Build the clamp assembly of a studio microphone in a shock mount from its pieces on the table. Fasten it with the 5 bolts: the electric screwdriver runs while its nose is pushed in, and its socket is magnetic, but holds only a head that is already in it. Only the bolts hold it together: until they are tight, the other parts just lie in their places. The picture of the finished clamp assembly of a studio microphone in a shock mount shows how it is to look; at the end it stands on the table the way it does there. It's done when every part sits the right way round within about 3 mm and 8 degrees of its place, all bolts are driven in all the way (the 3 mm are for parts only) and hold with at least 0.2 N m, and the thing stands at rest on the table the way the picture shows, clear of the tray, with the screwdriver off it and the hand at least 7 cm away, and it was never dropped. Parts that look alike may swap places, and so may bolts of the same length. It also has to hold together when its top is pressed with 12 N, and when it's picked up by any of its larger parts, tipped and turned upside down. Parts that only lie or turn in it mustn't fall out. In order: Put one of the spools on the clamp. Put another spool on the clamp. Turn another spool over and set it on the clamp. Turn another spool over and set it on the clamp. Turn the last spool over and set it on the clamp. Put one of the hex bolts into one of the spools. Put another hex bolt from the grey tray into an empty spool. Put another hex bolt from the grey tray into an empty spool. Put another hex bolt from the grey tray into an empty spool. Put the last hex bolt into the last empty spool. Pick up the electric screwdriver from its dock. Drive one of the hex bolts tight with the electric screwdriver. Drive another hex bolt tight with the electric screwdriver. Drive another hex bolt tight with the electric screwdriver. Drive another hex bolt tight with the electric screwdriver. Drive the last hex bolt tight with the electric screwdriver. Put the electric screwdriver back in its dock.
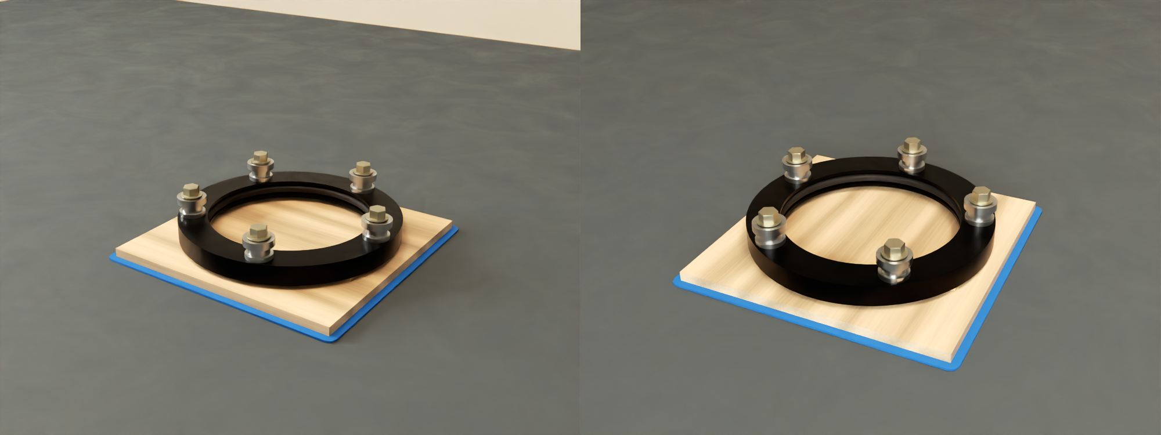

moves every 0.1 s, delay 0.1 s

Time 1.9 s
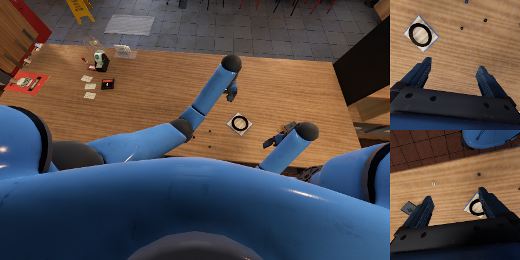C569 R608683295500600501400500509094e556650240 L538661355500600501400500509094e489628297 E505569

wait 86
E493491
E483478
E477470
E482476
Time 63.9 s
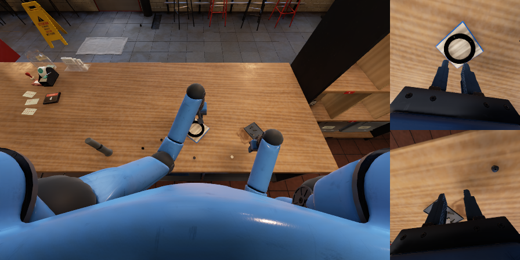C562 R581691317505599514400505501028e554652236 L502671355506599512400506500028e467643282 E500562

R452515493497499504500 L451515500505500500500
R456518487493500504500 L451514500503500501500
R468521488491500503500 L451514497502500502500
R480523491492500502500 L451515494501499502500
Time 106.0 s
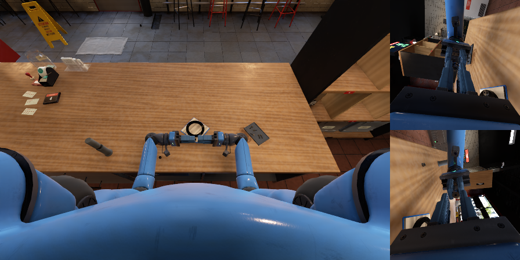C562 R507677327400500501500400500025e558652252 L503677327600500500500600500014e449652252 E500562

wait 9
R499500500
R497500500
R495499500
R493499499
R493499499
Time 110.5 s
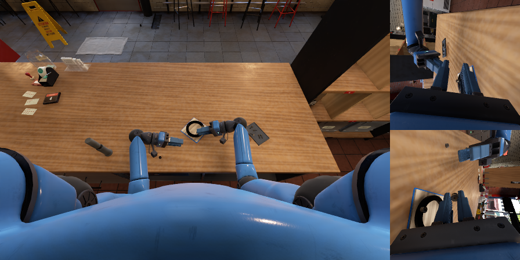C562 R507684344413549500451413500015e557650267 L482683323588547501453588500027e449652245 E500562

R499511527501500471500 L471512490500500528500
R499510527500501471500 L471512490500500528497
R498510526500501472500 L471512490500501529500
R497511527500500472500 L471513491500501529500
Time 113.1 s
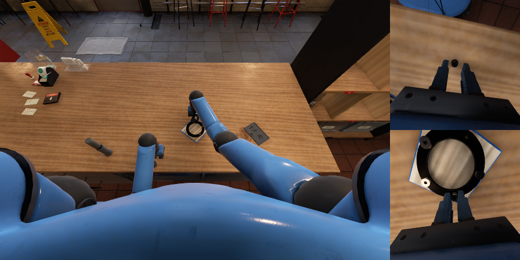C562 R504704375499600501400499500015e534628302 L449706312500600500400500500029e449651233 E500562

R500503500501500502500
R500502500501500501500
hold
hold
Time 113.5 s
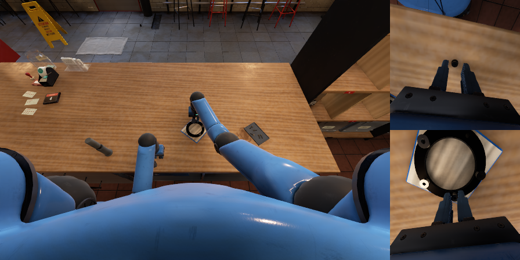C562 R504705375497600503400497500015e535629301 L449706312500600500400500500029e449651233 E500562

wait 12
R500500500500500500515
R500500500500500500511
hold
hold
hold
hold
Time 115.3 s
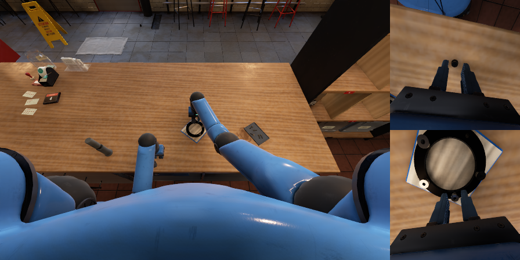C562 R504706375497600502400497500026e535629301 L449706312500600500400500500029e449651233 E500562

R500499499 L500501500
R500494499500500502500 L501503500
R500488499500500505500 L501505500
R500481493500500510500 L500507500
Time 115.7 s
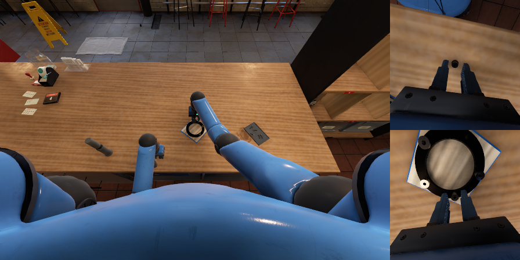C562 R504703374493600503400493500026e536631300 L450707312500600500400500500029e449651233 E500562

R501478486500500516503 L500508500
R502479478500500522500 L500506500
R502480473499499526500 L500504499500500500481
R502483472499499528500
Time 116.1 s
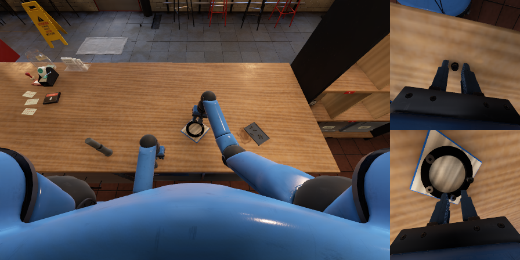C562 R505694366464593502407464500026e546641288 L449710312500600500400500500029e449651233 E500562

R502486472499500528503
R501488472499500528496
R500489473500499528500
R501489473500499528500
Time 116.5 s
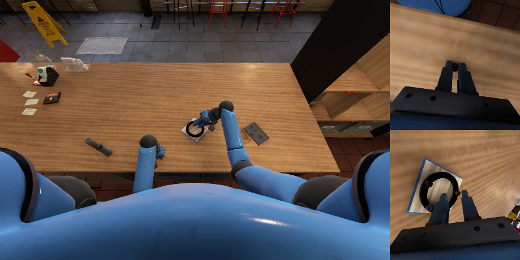C562 R505688354429571502429429499029e554648274 L449710312500600500400500500014e449651233 E500562

R501489473499500528506
R501488472499500529500
R502488471500500528500 L500500500500500500496
R502488472500500526500 L500500500500500500505
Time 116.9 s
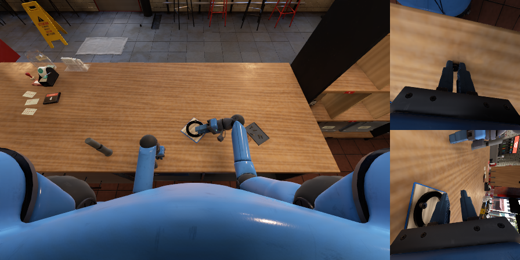C562 R506683341407536501464407499025e558651262 L449710312500600500400500500014e449651233 E500562

R502488472499499524500
R502489475499499520500
R501491478500500516500
R501494483500500511500
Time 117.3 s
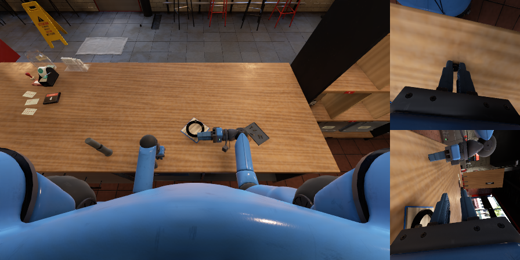C562 R507678330400506501494400499025e558652254 L449710312500600500400500500014e449651233 E500562

R501496489500500507500
R500497495
R500499498
hold
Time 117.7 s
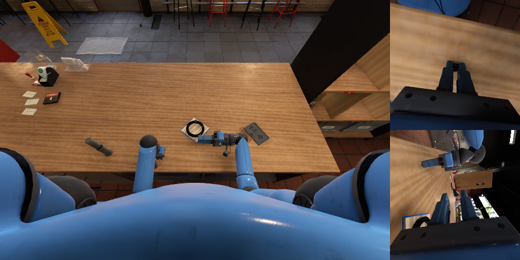C562 R507677327400500501500400499025e558652252 L450710312500600500400500500014e449651233 E500562

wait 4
L500499500
L501493501500500498500
L502486501500500496500
L509478503500500489500
